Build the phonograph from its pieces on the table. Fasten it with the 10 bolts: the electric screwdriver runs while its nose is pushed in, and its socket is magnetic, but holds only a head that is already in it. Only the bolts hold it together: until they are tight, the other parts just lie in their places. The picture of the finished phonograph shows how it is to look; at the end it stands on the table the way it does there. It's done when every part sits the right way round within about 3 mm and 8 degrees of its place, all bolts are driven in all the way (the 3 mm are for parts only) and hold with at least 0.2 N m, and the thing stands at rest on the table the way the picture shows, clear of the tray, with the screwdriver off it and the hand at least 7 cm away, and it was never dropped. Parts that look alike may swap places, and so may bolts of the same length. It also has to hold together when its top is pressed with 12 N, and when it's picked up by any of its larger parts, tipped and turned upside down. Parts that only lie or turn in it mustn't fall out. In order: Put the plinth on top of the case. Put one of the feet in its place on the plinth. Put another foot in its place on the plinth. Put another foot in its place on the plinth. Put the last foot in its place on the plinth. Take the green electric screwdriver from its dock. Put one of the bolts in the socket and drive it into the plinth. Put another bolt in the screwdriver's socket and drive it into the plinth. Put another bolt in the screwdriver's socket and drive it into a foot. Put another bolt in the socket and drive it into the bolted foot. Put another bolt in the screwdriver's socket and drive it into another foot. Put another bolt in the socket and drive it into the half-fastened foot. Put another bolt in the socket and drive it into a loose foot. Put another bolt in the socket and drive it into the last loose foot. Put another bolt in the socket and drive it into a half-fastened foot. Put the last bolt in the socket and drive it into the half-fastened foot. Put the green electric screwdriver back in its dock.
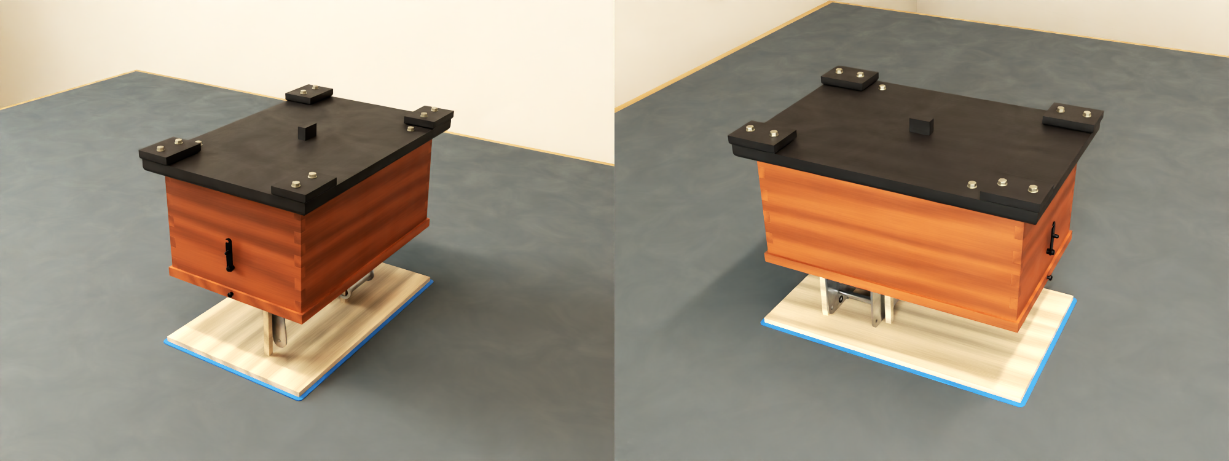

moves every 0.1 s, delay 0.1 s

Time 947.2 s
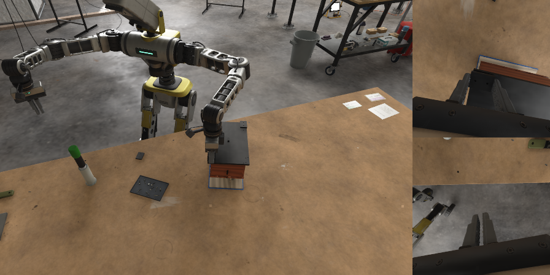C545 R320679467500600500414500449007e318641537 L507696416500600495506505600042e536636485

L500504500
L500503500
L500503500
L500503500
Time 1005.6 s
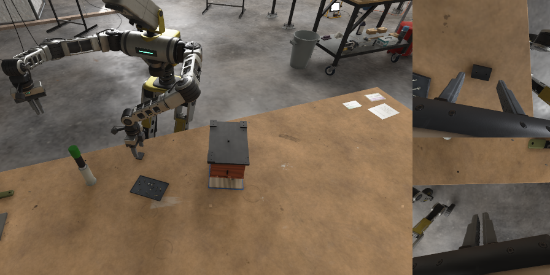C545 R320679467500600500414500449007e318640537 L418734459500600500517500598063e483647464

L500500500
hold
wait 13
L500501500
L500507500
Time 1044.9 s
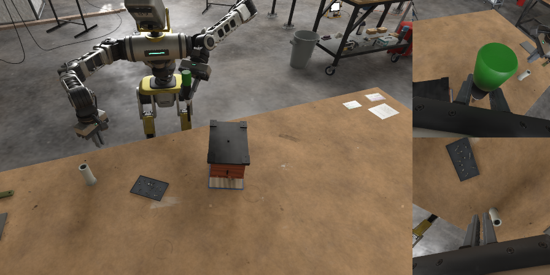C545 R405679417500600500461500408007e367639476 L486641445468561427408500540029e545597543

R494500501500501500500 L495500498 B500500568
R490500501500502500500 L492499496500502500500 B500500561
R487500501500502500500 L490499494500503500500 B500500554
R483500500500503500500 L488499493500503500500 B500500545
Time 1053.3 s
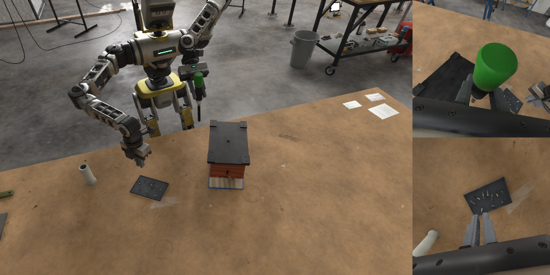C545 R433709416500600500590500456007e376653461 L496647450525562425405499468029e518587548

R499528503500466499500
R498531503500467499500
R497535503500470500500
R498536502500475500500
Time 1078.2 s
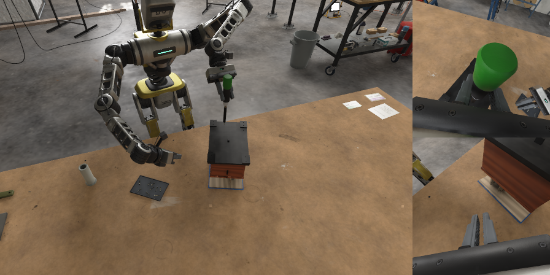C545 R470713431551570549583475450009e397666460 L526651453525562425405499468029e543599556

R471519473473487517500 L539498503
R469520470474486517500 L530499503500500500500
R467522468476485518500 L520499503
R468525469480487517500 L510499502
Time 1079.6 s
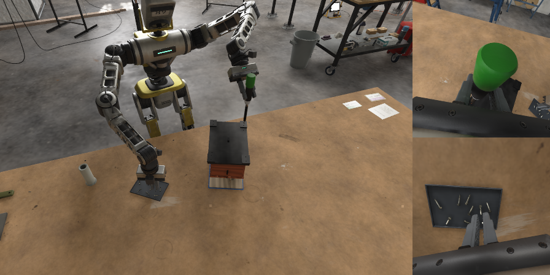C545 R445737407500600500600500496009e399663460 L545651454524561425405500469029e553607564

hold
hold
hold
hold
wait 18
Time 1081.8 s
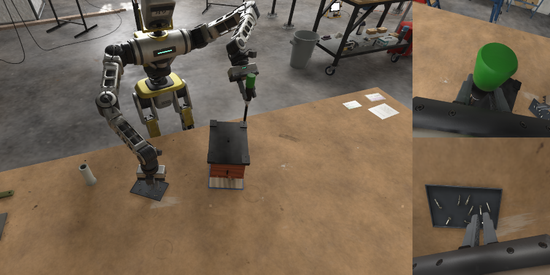C545 R445737407500600500600500496009e399663460 L545651454524561425405500469029e553607564

hold
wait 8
R499501500500502500500 L500502500
R499506501500506500500 L500508500
R499510501500510500500 L500515500
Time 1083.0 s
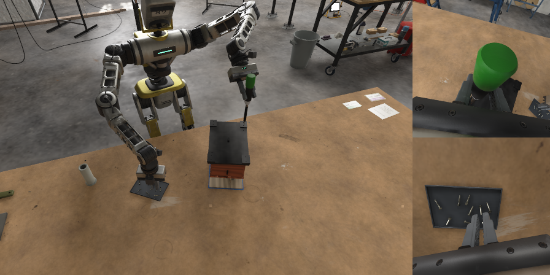C545 R445737407500600500600500494009e399663460 L545651454525561425405500469029e553608564

R500511501500508500500 L500515500
R500509500500505500500 L500512500e504509498
R500508500 L499509501
R500507500 L500506501e504508499
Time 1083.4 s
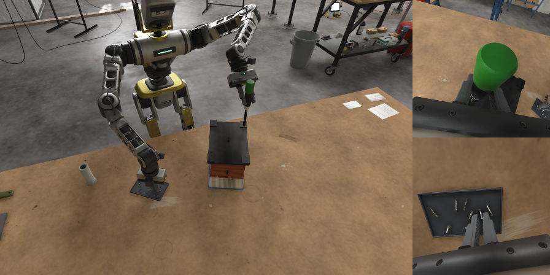C545 R445742408500600500599500483009e400666461 L545658454525561425405500469029e554611563

L500503501
L500502501
R500501500 L499502500
L499502500
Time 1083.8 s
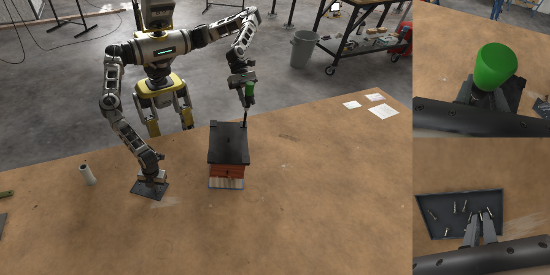C545 R445743408500600500599500483008e401666461 L545660454524561425405500469029e555613562

L500502500
L500502500
hold
hold
hold
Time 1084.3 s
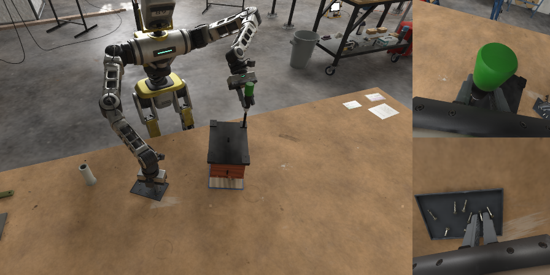C545 R445743408500600500599500483009e401666461 L545660454525561425405500469029e555613562

hold
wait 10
L500500500
L500498500
L500497500
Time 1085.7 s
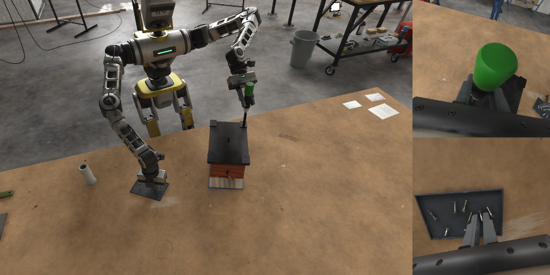C545 R445743408500600500599500483009e401667461 L545660454525561425405500469029e555613562

hold
L500498499
L500500499
L500501500
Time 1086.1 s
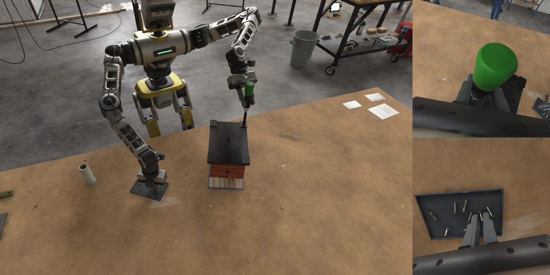C545 R445743408500600500599500483009e401666461 L545660454525561425405500469029e555613562

L500501500
L500501500
L500502500
hold
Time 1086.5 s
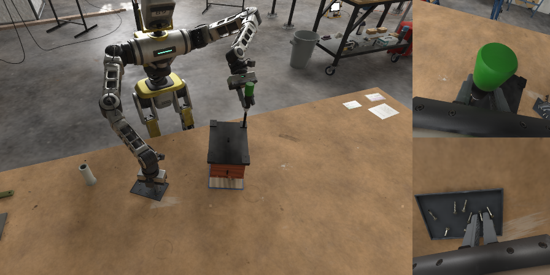C545 R445743408500600500599500483009e401666461 L545660454525561425405500469029e556613562

hold
hold
hold
hold
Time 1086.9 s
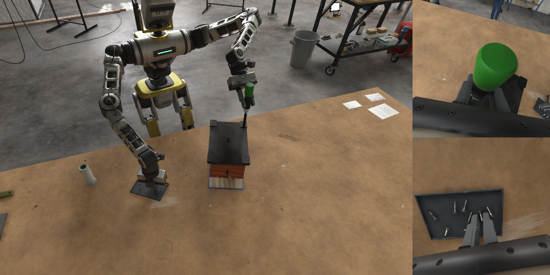C545 R445743408500600500599500483009e401666461 L545661454525561425405500469029e556614562

hold
hold
hold
hold
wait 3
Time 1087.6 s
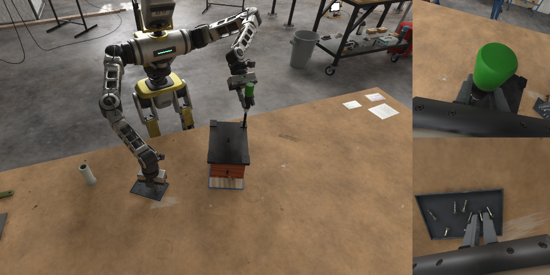C545 R445743408500600500599500483009e401666461 L545661454525561425405500469029e556614562

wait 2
R500501500500500500497 L500501500
L500502500
R500501500500500500497 L500503501
L499504501
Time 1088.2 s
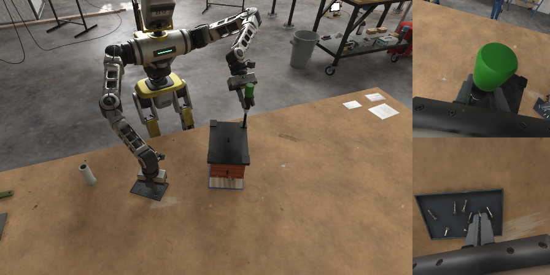C545 R445743408500600500599500483002e401666461 L545661454524561425405500469029e556614562

L499504500
R500501500500500500505 L500503500
L500502500
hold
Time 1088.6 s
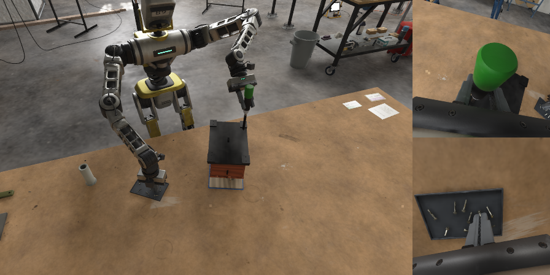C545 R445743408500600500599500483002e401666461 L545663454525561425405500469029e556615562

hold
hold
hold
hold
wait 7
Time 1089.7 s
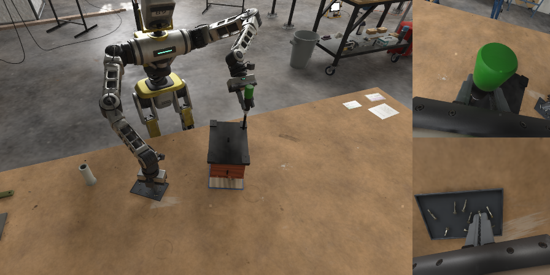C545 R445743408500600500599500483002e401666461 L545663454525561425405500469029e556615562

hold
hold
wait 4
R500495500 L500502500
R499486500 L500503500
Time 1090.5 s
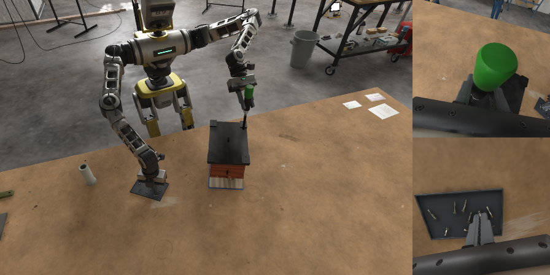C545 R445743408500600500599500483002e401666461 L545663454525561425405500469029e556615562

R503478503502501498500 L500505500
R511476511505503495500 L500506500
R518478517508505492500
R522481522511506490500 L501505500
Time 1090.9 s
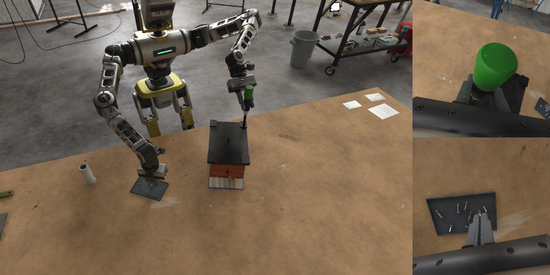C545 R448734411505600504598496480002e398663460 L545664454525561425405500469029e556615562

R523483522513507489500
R523485520513507489500
R521487518513507489500
R519487517514507489500
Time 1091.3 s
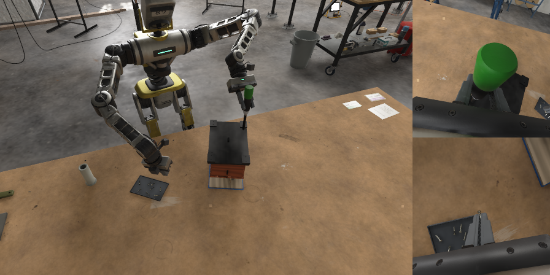C545 R458726420523595521594485468002e396662460 L545664454525561425405500469029e556615562

R517487516514506490500 L500505499
R517487516514506491500
R517488515514506491500 L501505500
R516489514515506490500 L501506500
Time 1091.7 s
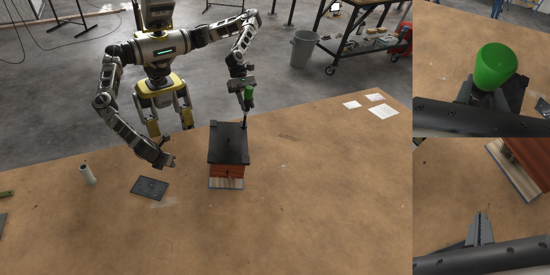C545 R466721427539584537587479455002e396664460 L545664454525561425405500469029e556615561

R515489514515506491500
R515489514515505492500
R515487514515504491500
R516487514515504491500
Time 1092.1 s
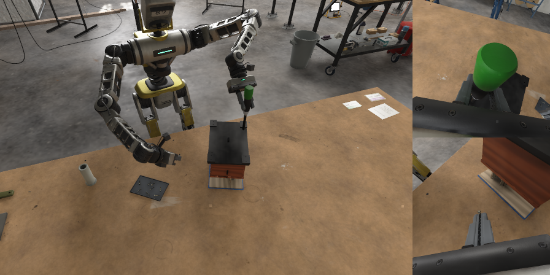C545 R472715434553568551580479444002e398668461 L545664454525561425405500469029e556615562

R516486514516504492500
R516486515516504492500 L501506499
R516486515516504492500
R517486515516503493500
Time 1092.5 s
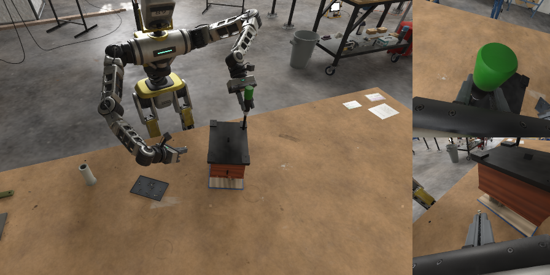C545 R479709440564547560574484434002e400672462 L545664454525561425405500469029e556616561

R518484517516503493500e504507503 L501505500
R520482519517502493500
R520481518516502493500
R520482519515501493500 L501506499
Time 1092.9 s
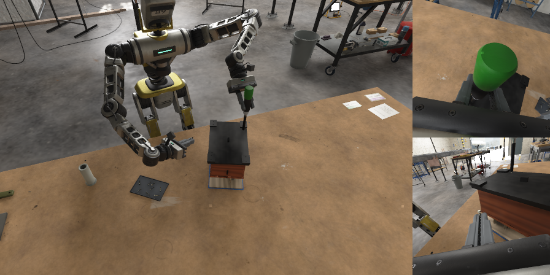C545 R488702448571524567570493429002e402675464 L545664454525561425405500469029e557615561

R517484516512501494500
R513489512509501496500
R508494506505500498500
R503498502502500499500
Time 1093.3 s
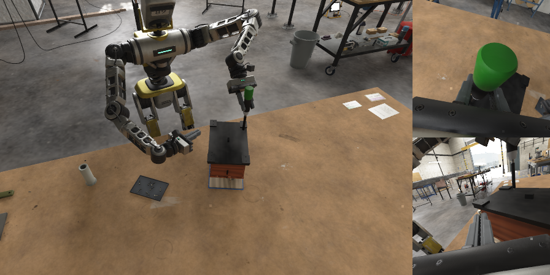C545 R494695454573507568568500427002e403680466 L545665454525561425405500469029e556615561

L500506500
hold
R500500500
L501506499
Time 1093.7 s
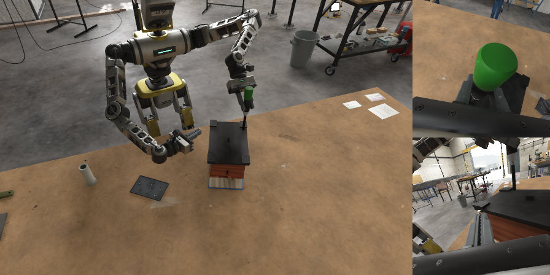C545 R495695454573506568568500427002e404680467 L545665454525561425405500469029e556616561

hold
hold
hold
hold
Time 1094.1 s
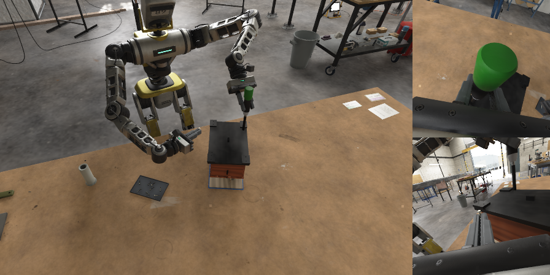C545 R494695455573506568568500427002e403680467 L545665454525561425405500469029e556616561

hold
hold
hold
hold
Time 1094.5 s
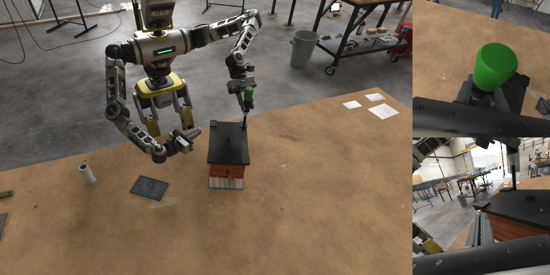C545 R494695455573506568568500427002e403680467 L545665454525561425405500469029e556616561

L501506500
hold
hold
hold
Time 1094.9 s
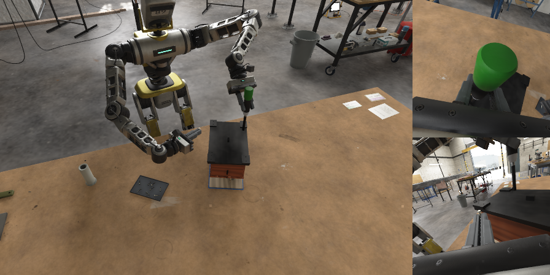C545 R494695455573506568568500427002e403680467 L545665454525561425405500469029e557616561

hold
R500501499
hold
hold
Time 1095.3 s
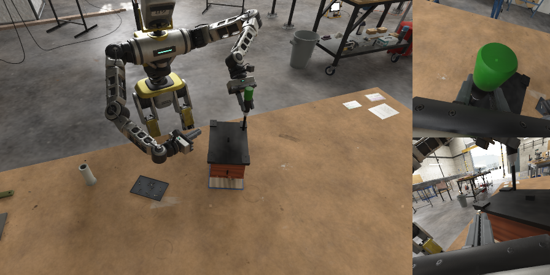C545 R494695454573506568568500427002e403680467 L545665454525561425405500469029e557616561

hold
hold
hold
L500506499
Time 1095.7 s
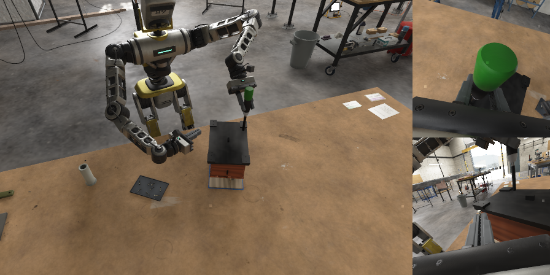C545 R494695454573506568568500427002e403680467 L545665454525561425405500468029e557616561

R500501500
hold
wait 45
L501505500
L501498500
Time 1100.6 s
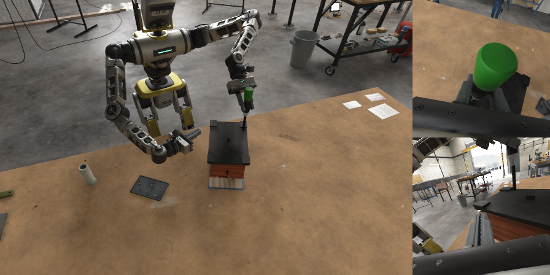C545 R494695454573506568568500427002e403680467 L545666454525561425405500469029e557616561

L501490499
L497481499
L492468499e491484501
L478473499
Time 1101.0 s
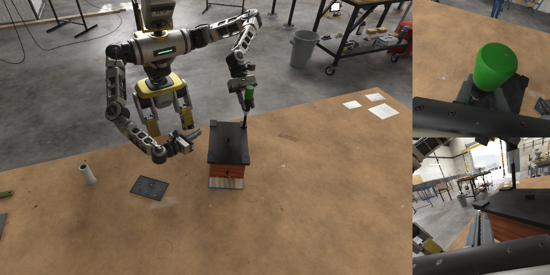C545 R495696454573506568568500427002e403680467 L545662454524562425405500469029e556614562

L464483497
L456491496
L454494496e481486480
R500500500 L454495496
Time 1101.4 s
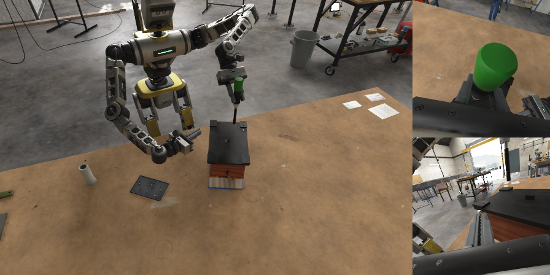C545 R494695454573506568568500427002e403681467 L531653453525561425405500469029e550608557

L454496497
L454496497e476488479
L455496497
L457498497
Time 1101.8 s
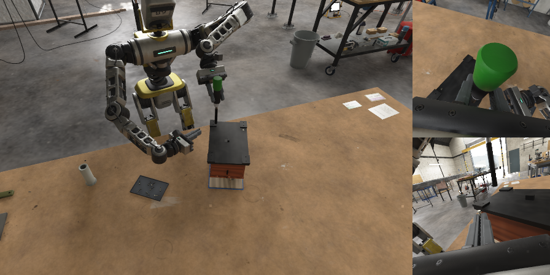C545 R494695454573506568568500427002e403681467 L511652451525561425405500469029e541602548

L461501497
L474507497
L490512498e492501492
L500510500
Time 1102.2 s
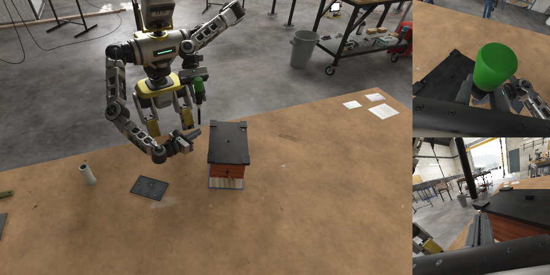C545 R494695454573506568568500427002e403680467 L495653450525561425405500469029e531601540

L500504501
hold
hold
hold
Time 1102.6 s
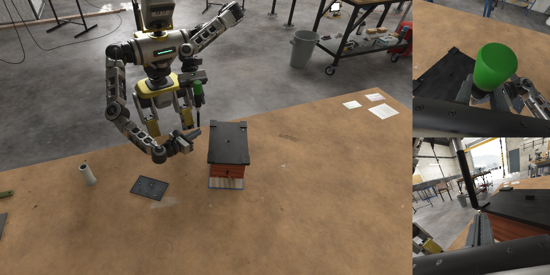C545 R494695454573506568568500427002e403681467 L495655450525561425405500469029e531601539

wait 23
L502501499
L504503498
L503504499
L501503500
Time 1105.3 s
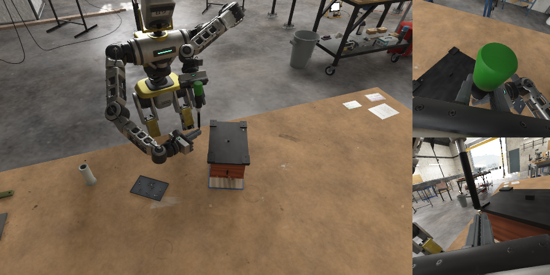C545 R494695454573506568568500427002e403681467 L495656450525561425405500469029e531601539

L499503500
L499503500
L499504500
L500504501
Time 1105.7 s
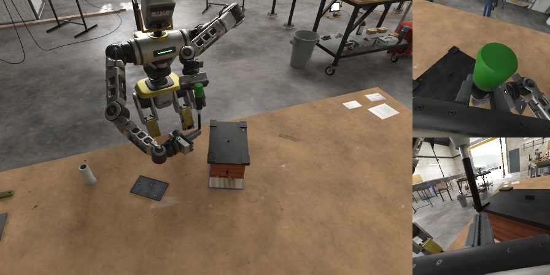C545 R494695454573506568568500427002e403681467 L496658449525561425405500469029e531602539

L500505501
L500505500
L500506500
L500506500
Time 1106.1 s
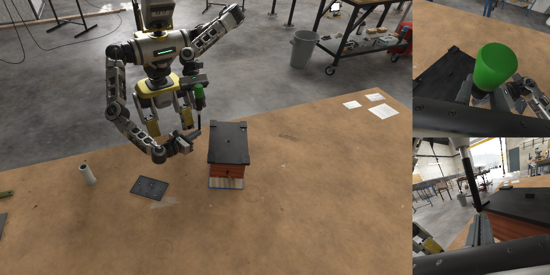C545 R494696454573507568568500427002e403681467 L496659449525561425405500469029e531603538

L500506500
L500507500
L500507500
L500507500
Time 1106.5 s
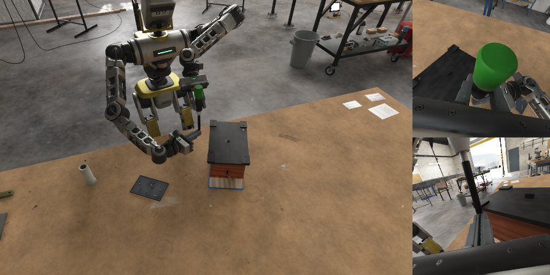C545 R494696454573507568568500427002e403681467 L495660449524561425405500469029e531603538

L500506500
L500505500
L501502500
L501498501
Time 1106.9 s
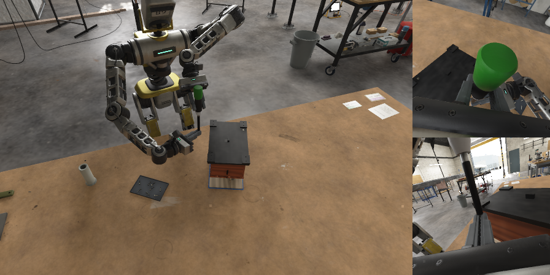C545 R494696454573506568568500427001e404681467 L495661449524561424405499469029e531604537

L501498501
L501499501
hold
hold
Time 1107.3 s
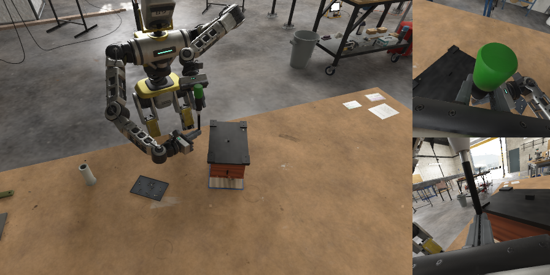C545 R494695454573506568568500427001e403680467 L495659449525561425405500469029e531603538

hold
L500501500
hold
hold
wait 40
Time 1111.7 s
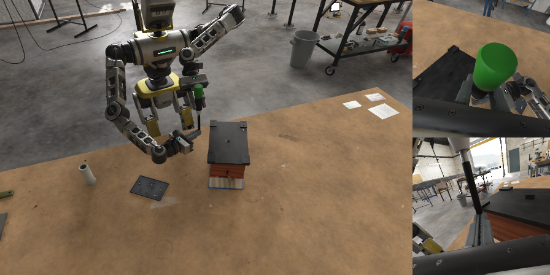C545 R494696454573507568568500427001e403681467 L495659449524561425405500469029e531603538

hold
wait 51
L500497501
L500494501
L500492500
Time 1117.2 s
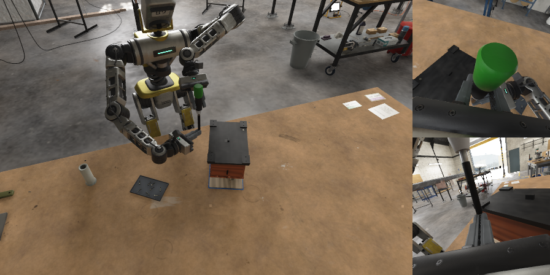C545 R494695454573506568568500427001e403680467 L495659450525561425405500469029e531603538

L500492499
L500495500
hold
hold
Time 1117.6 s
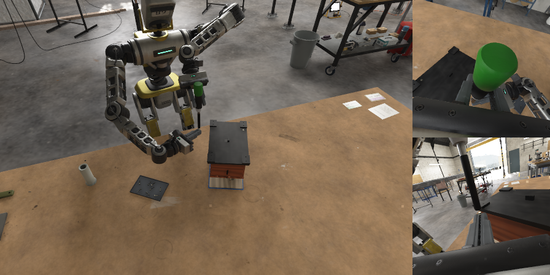C545 R494695454573506568568500427001e403680467 L495657449525561425405500469029e531602539

hold
hold
hold
hold
hold
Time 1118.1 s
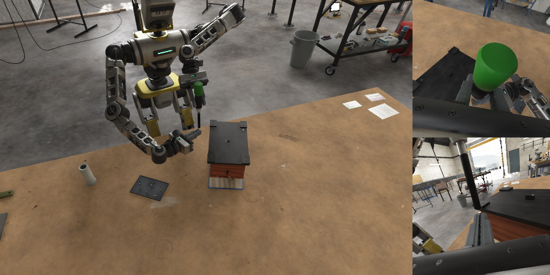C545 R494695454573506568568500427001e403681467 L495657450525561425405500469029e531602539

hold
hold
hold
hold
